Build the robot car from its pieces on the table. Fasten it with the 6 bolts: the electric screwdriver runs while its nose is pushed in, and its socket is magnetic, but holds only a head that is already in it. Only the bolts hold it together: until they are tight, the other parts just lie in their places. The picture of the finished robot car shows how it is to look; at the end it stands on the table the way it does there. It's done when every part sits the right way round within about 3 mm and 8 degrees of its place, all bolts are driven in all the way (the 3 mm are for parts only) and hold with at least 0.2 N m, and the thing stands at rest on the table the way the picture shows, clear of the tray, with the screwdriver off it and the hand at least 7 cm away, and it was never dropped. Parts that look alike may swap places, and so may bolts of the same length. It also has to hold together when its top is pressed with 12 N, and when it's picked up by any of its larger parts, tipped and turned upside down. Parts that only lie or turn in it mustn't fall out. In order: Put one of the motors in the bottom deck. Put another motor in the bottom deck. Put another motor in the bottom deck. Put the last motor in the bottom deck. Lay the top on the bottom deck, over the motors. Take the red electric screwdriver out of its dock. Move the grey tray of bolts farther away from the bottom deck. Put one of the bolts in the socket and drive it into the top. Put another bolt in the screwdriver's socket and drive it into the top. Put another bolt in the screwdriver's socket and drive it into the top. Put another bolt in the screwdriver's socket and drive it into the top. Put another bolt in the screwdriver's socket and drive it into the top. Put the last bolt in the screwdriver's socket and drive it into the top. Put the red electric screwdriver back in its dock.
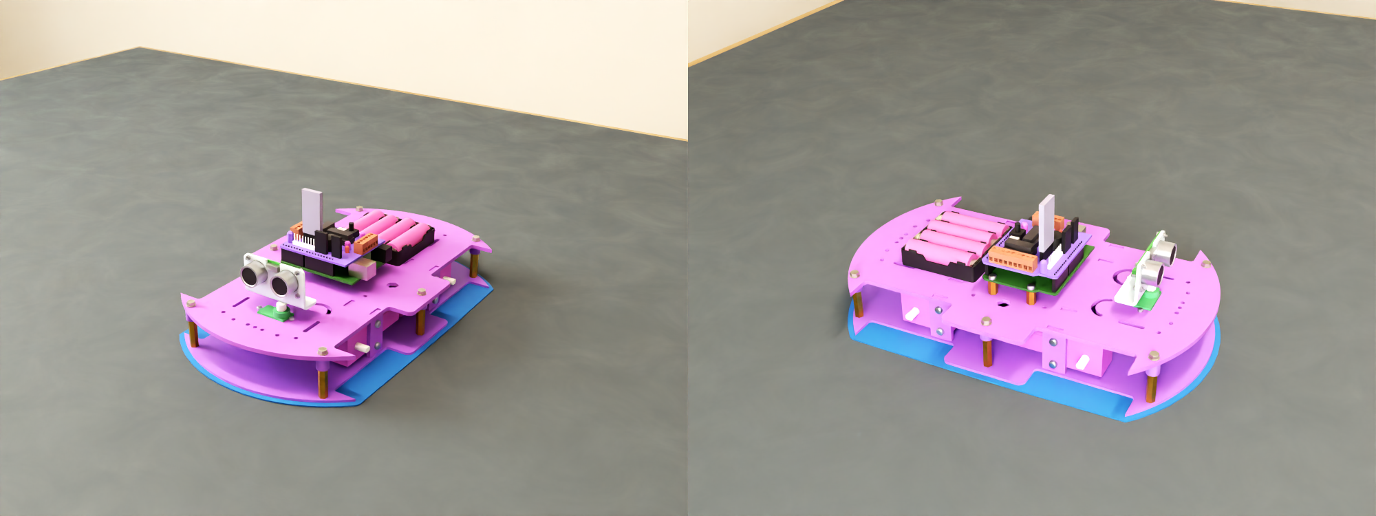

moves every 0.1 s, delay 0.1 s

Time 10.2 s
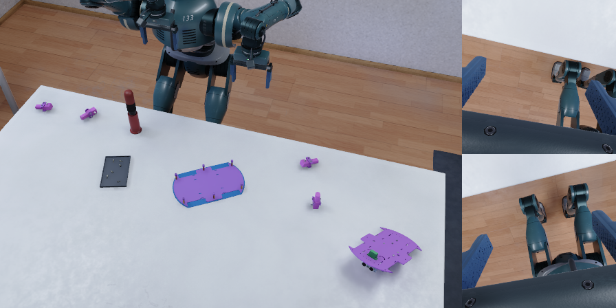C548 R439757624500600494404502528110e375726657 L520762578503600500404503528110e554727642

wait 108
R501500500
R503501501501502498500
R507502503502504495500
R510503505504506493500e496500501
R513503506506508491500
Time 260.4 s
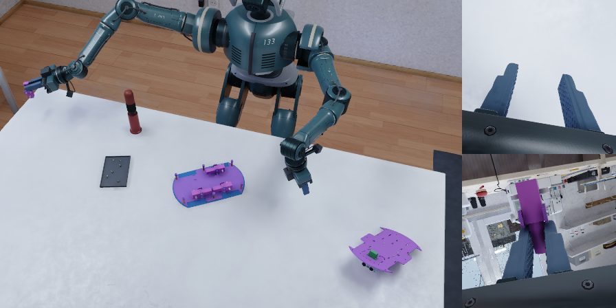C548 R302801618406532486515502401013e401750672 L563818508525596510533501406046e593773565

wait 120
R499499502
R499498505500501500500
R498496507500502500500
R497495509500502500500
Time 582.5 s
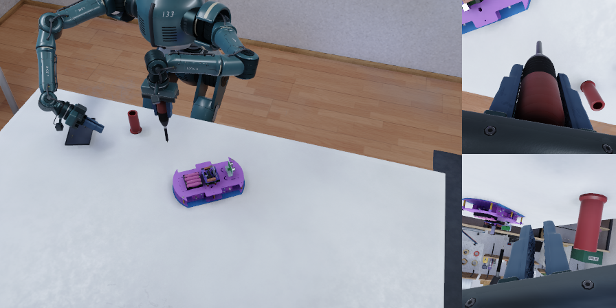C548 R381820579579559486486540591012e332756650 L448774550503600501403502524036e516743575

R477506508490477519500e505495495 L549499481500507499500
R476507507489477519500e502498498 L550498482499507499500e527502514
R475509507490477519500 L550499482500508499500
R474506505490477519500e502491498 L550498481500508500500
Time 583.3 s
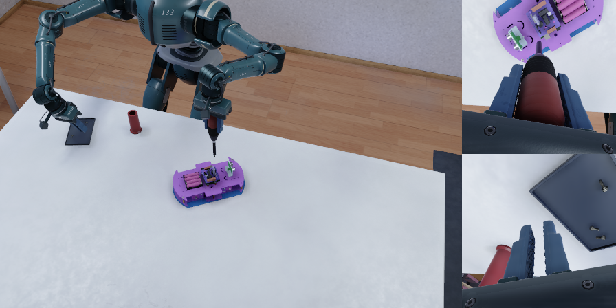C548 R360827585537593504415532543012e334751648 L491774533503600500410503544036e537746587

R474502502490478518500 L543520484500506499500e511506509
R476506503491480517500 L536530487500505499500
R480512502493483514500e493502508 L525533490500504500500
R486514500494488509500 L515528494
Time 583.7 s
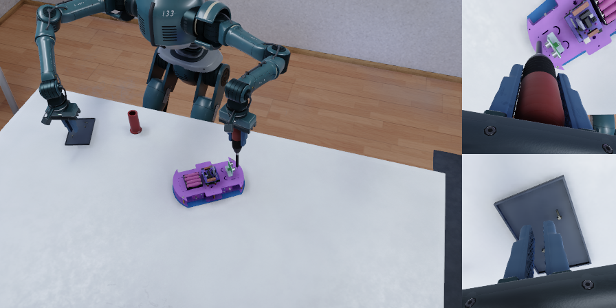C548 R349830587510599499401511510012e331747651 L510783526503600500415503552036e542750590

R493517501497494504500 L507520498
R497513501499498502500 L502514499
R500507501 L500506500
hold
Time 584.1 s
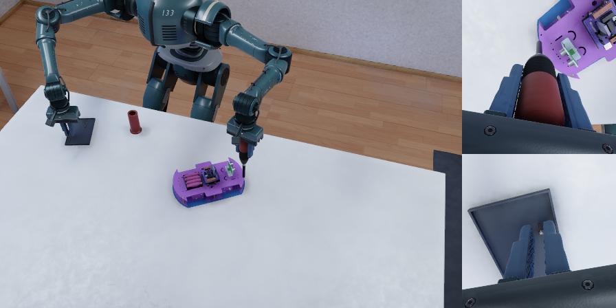C548 R345836587502600494400502498012e330750652 L514793524503600500416503554036e544751592

R500500500
hold
L500499500
hold
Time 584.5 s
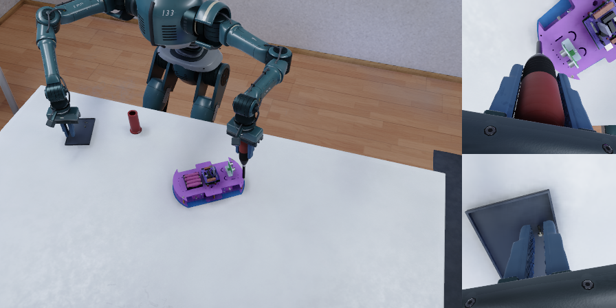C548 R345836587502600494400502498012e330750652 L514794524503600500416503554036e544751592

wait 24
R500500500500500500497
R500504500500501500500
R500508499500503500507
R500510499
R501509500
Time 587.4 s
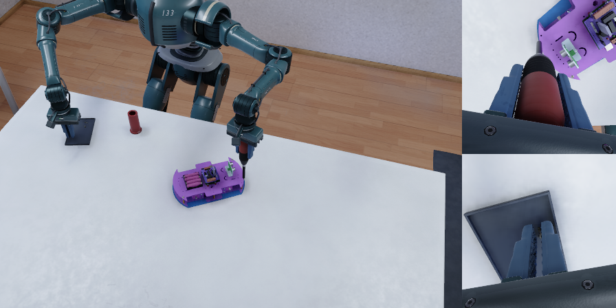C548 R345838587502600494400502500009e330751652 L514794524503600500416503554036e544751592

R501507500
R500505500
R499504500
R499504500
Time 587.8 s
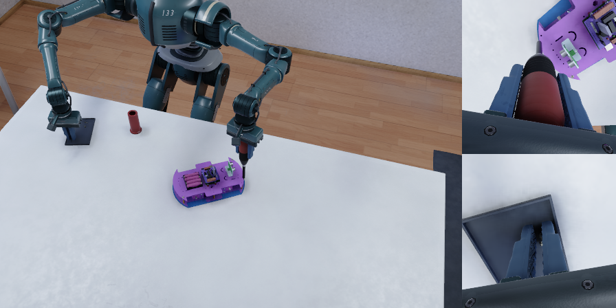C548 R345841587502600494400502500009e331753651 L514794524503600500416503554036e544751592

hold
R499503500
R499502500
R499502500500500500491
R499501500
hold
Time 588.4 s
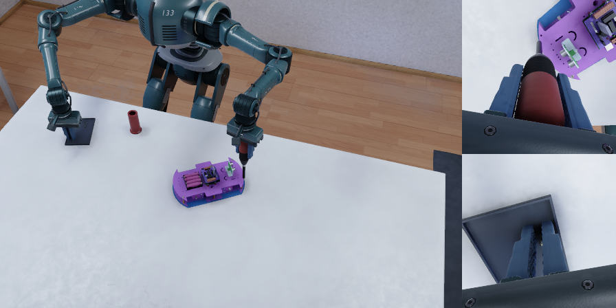C548 R345841587502600494400502500006e331753651 L514794524503600500416503554036e544751592

hold
hold
hold
hold
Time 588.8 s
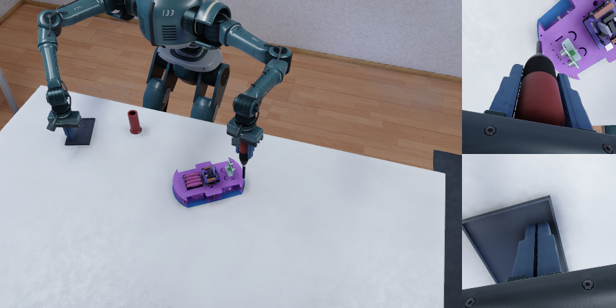C548 R345841586502600494400502500001e331753651 L514794524503600500416503554036e544751592

hold
hold
Re493524509
Le500500500
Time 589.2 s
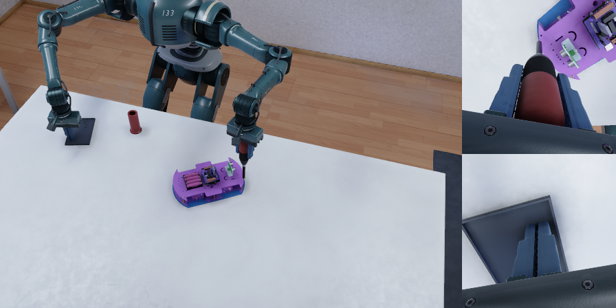C548 R345841586502600494400502500001e331753651 L514794524503600500416503554036e544751592

R499501501e497511505
hold
hold
hold
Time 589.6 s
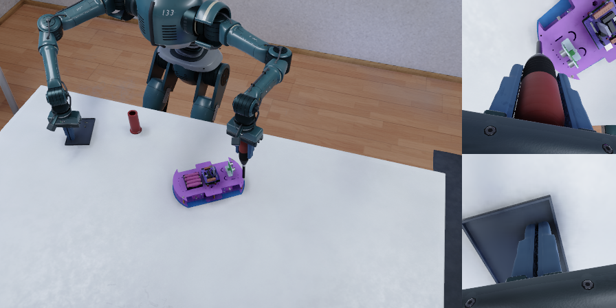C548 R345841587502600494400502500001e329759653 L514794524503600500416503554036e544751592

hold
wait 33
L500499499
L502498495
L503498492
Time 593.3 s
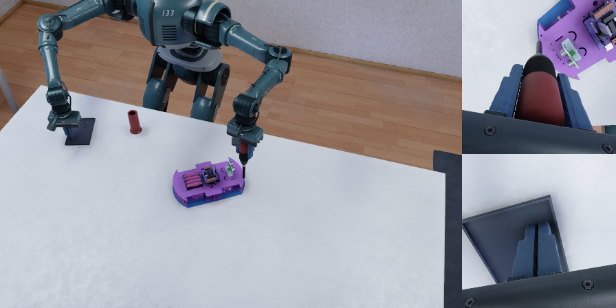C548 R345841587502600494400502500001e329759653 L514794524503600500416503554036e543751591

L502498494499500499500
hold
hold
hold
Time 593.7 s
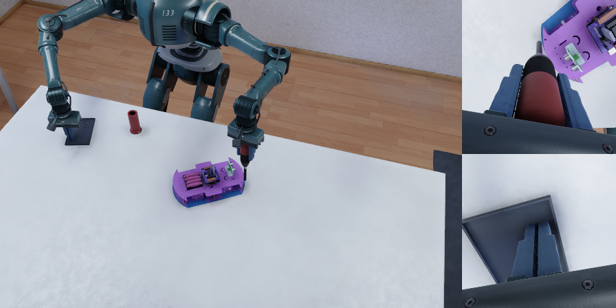C548 R345841587502600494400502500001e329759653 L515793522504600499416504554036e542751591

hold
hold
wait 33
L499499501
L497501501
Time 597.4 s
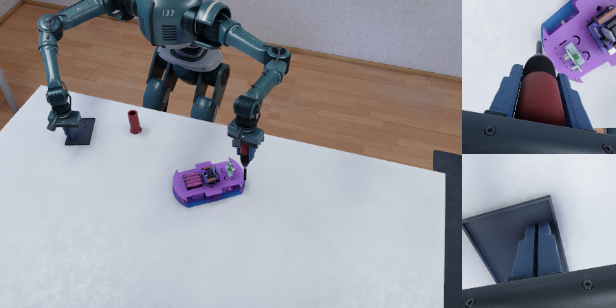C548 R345841587502600494400502501001e329759653 L515793522504600499416504554036e542751591

L495502501
L493503502
L494504502
L496506501
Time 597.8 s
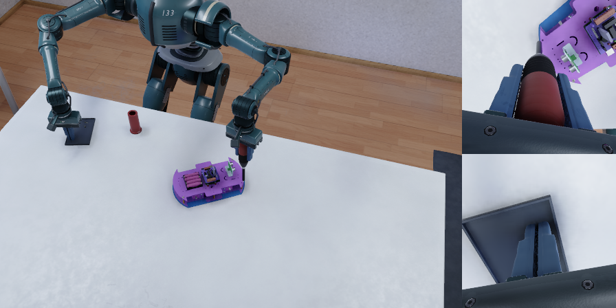C548 R345841587502600494400502501001e329759653 L513794523504600499416504554036e542751591

L498506500
L498504500
L499502500
hold
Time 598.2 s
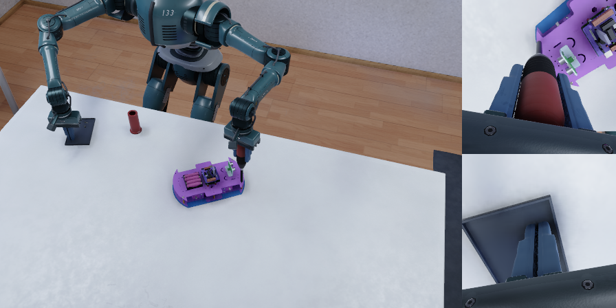C548 R345841587502600494400502500001e329759653 L512797523504600499416504554036e542752590

hold
L500499500
L500500501
L500501501
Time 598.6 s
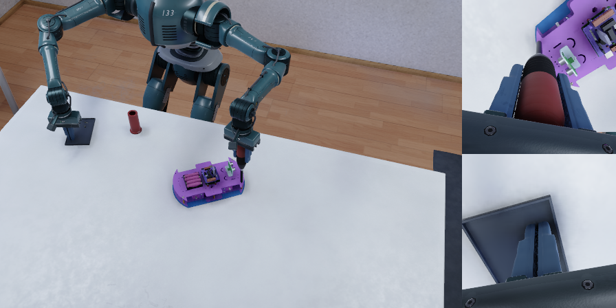C548 R345841587502600494400502501001e329759653 L512797523504600499416504554036e542752591

L499501501
L498501500
L499501499
hold
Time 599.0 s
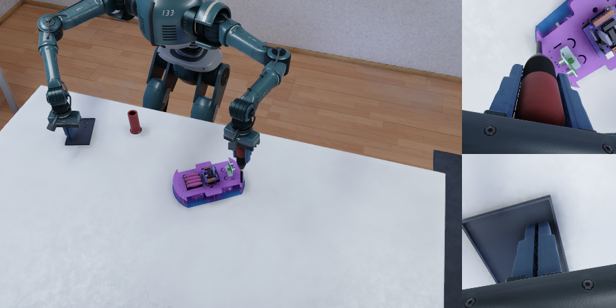C548 R345841587502600494400502500001e329759653 L512798523504600499416504554036e543752591

L500501499
L501501500
hold
hold
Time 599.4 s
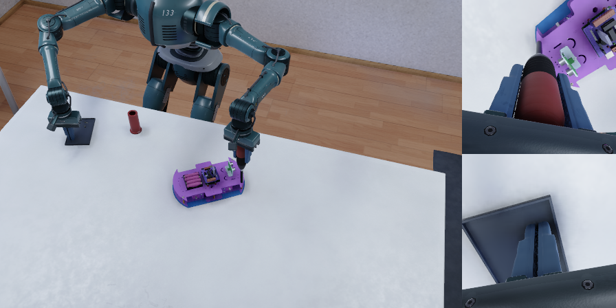C548 R345841587502600494400502500001e329759653 L512798523504600499416504554036e542752590

L500501501
L499500501
hold
hold
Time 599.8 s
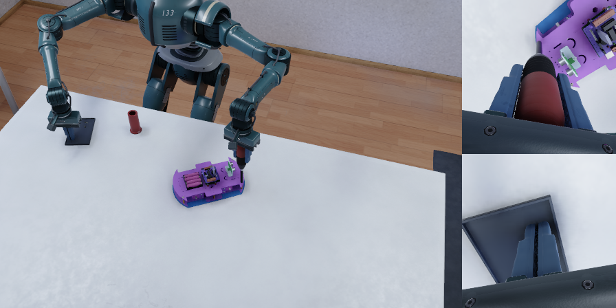C548 R345841587502600494400502500001e329759653 L512798523504600498416504554036e543752591

hold
hold
L500500499
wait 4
Le495533497
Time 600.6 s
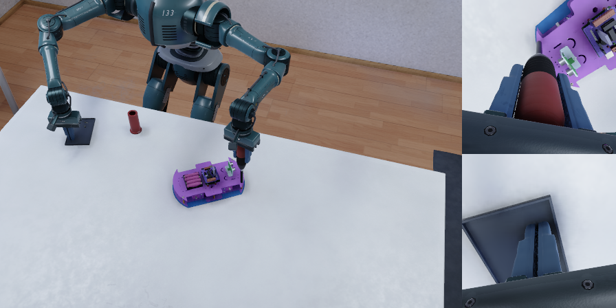C548 R345841587502600494400502500001e329759653 L512798523504600499416504554036e542752591

Re500500500
L501499500500500501500e497522499
L501501500
L500505501
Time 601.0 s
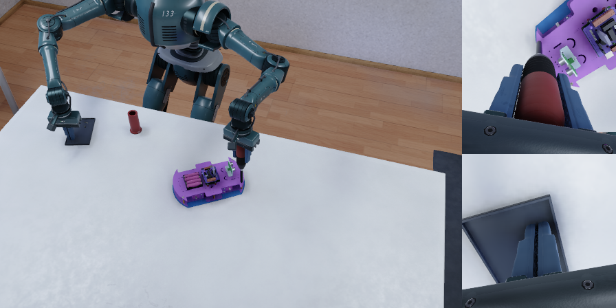C548 R345841587502600494400502500001e329759653 L512798523504600499416504554036e541760590

L499506500
L500506500
hold
L500505500
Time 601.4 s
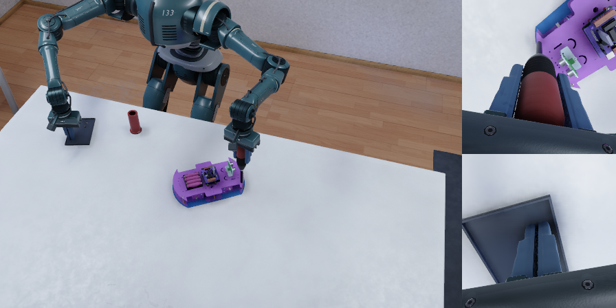C548 R345841587502600494400502500001e329759653 L512799523504600499416504554036e541761590

L499505500
L499504500
L499504500
hold
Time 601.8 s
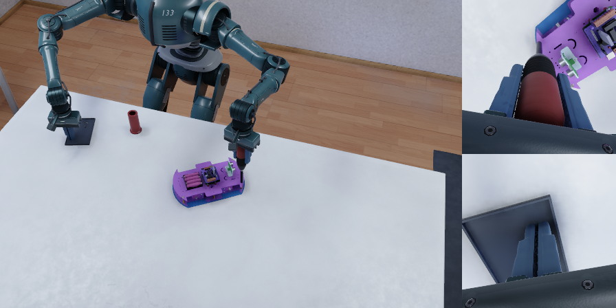C548 R345841587502600494400502500001e329759653 L512799523504600498416504554036e542761590

L499505499
hold
hold
hold
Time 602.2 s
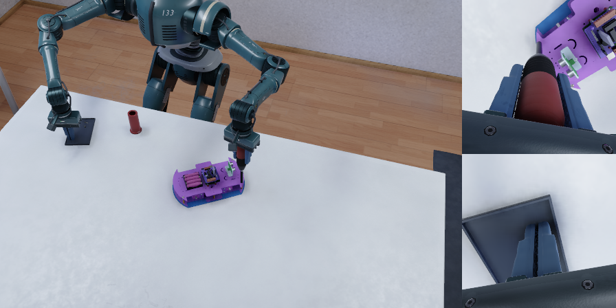C548 R345841587502600494400502500001e329759653 L512799523504600499416504554036e541761590

L499505500
hold
hold
hold
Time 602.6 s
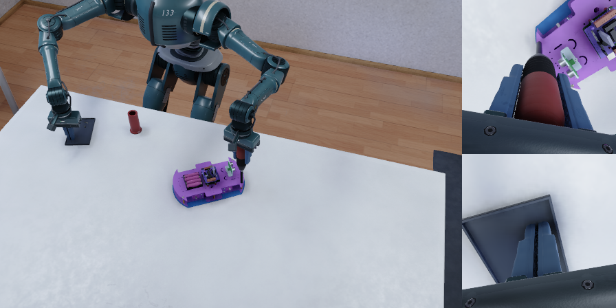C548 R345841587502600494400502500001e329759653 L512799523504600499416504554036e541761590

hold
L499505500
hold
hold
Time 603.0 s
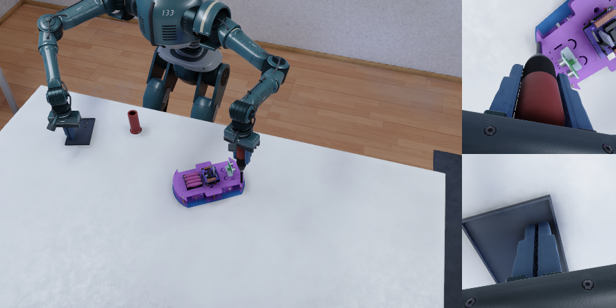C548 R345841587502600494400502500001e329759653 L512799523504600499416504554036e541761590

hold
L499505500
hold
hold
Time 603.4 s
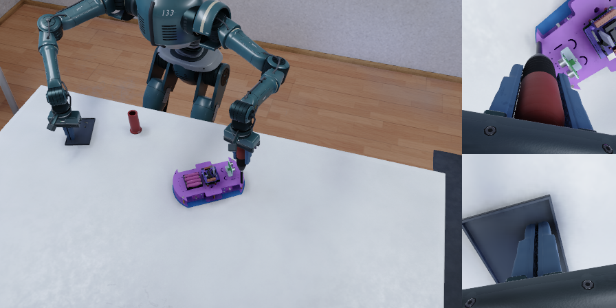C548 R345841587502600494400502500001e329759653 L512799523504600499416504554036e541761590

L499505500
hold
hold
L499505500
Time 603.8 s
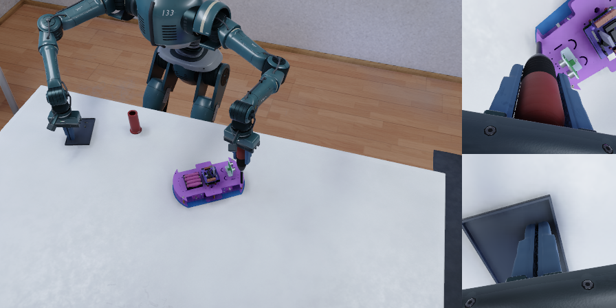C548 R345841587502600494400502500001e329759653 L512800523504600498416504554036e542761590

hold
L499505500
hold
hold
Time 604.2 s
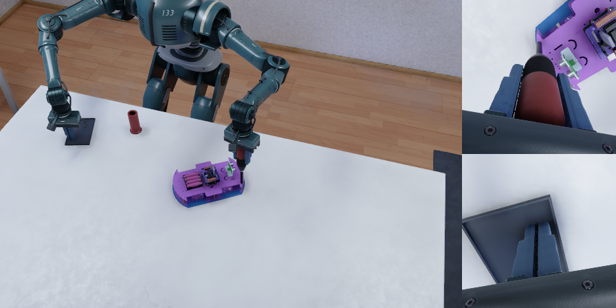C548 R345841587502600494400502500001e329759653 L512800523504600498416504554036e542761590

hold
Le491528497
hold
hold
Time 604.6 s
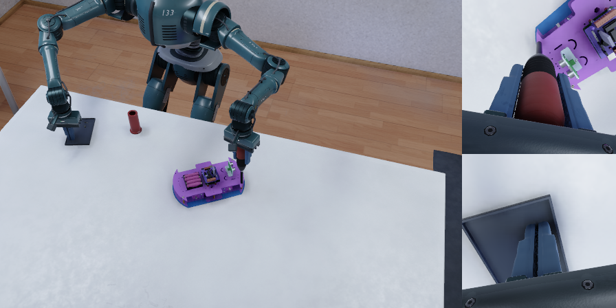C548 R345841587502600494400502500001e329759653 L512799523505600499416505554036e541763590

hold
hold
hold
hold
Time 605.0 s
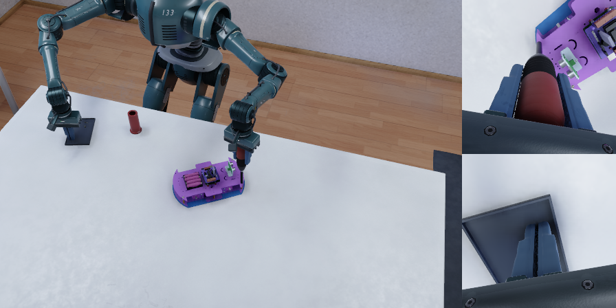C548 R345841587502600494400502500001e329759653 L512800523504600498416504554036e539768590

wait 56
R500494500500501499500 L499501500
R501483500501502499500 L499495500
R508477498503507494500 L499488500
R519481497506514488500 L499481500
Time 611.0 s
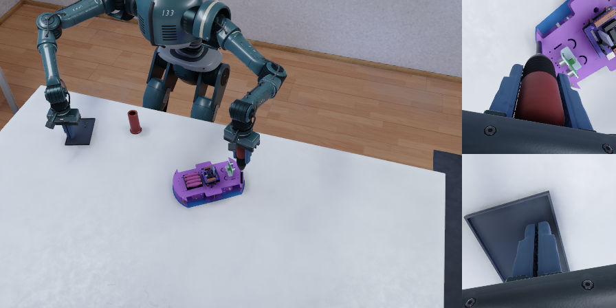C548 R347835586505600496400505505001e329757654 L512798523504600499416504554036e539768589

R526488497509520483500 L495468502e496488494
R530493496510523481500 L488459504e494481492
R530495495510524481500 L480454507e494474492
R529495495510523481500 L473455510e495467493
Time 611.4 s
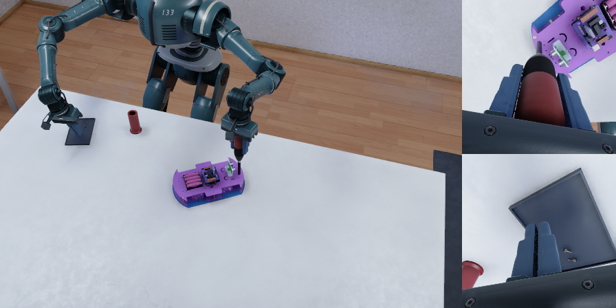C548 R357831585527596503409525533001e331759651 L508785524504600499416504554036e537763587

R529495495510523481500e505517497 L466464514e496469494
R530494493510524481500 L459475517e493477494
R529494493510524480500 L454486519e490485493
R529490491510524480500e499516504 L450492520501500501500e488485493
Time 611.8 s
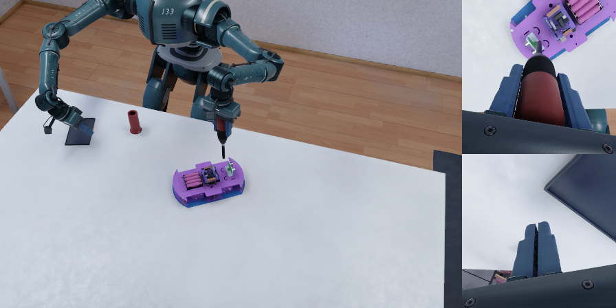C548 R370828581554584502436540566001e334765649 L493772530504600499416504554036e535752584

R529493492510524480500 L450498521e487487492
R528492491510524480500 L450499521e483490491
R526489490510524481500e492515511 L448498521e479487490
R526492491511524480500 L448499521e476488489
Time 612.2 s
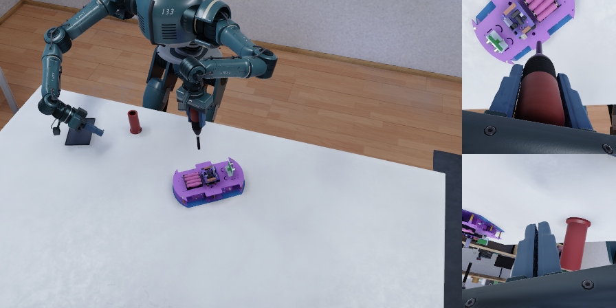C548 R382824577575566490476541588001e334772652 L472771539504600500416503554036e529746581

R526490490510524480500 L447498520
R526492490510524480500 L449499520e471488489
R524492489510524481500 L450499520e469485490
R524492490510524481500 L450499520
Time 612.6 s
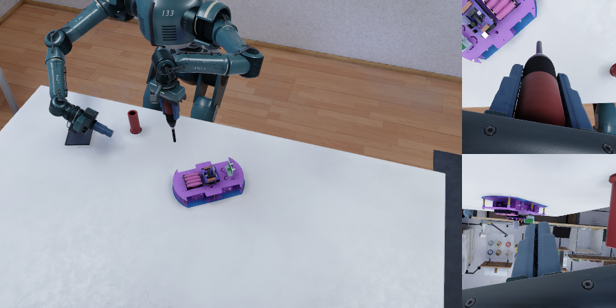C548 R393820572584545470518528594001e331779657 L450771548504600499416503554036e517741576

R521492490509522482500 L449500520
R519494492508519484500 L448500521501501501500e460493493
R513495494506515488500 L449499521
R509496496504510492500 L449498520
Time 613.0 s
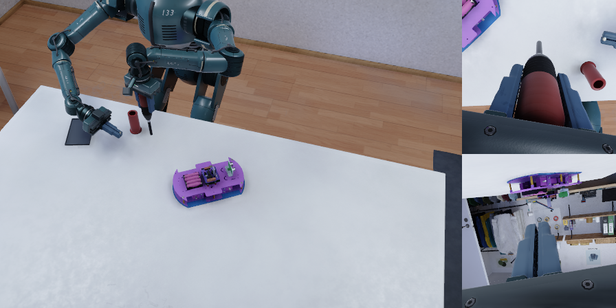C548 R401817568581530450551507586001e331786663 L429771557503600500416503555036e502737572

R505497498502506495500 L451499519
R503499499 L454499517
L462503514
L473509510e477500503
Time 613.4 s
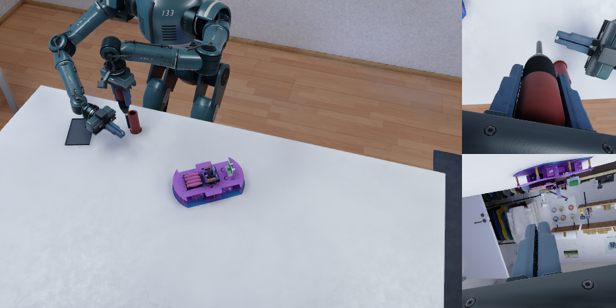C548 R402816567579526444557501582001e331789665 L407771565503600500416503555036e479736572

L485514506
L494514503
L499510501
L501504500
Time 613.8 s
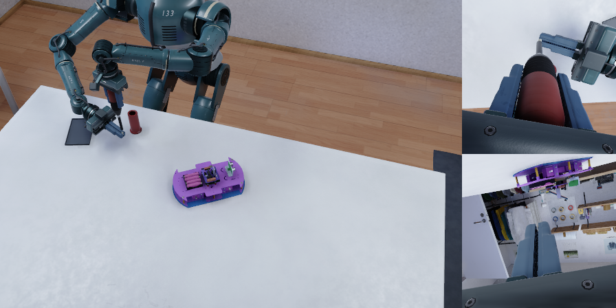C548 R403816567579526444557502582001e331789665 L403777567503600500416502555036e476737573

hold
hold
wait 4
Le499505499
Le497515497
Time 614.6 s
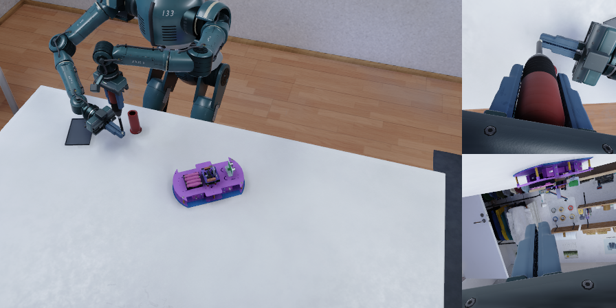C548 R402816567579526444557502582001e331789665 L403777567503600500416502555036e477738572

Le495521497
Le494522498
Le493523499
Le494518500
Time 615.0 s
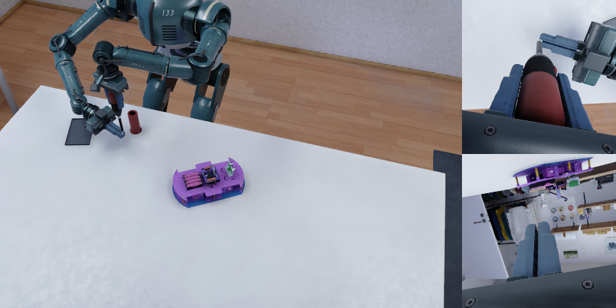C548 R403816567579526444557502582001e331789665 L403777567503600500416502555036e474748571

hold
hold
hold
hold
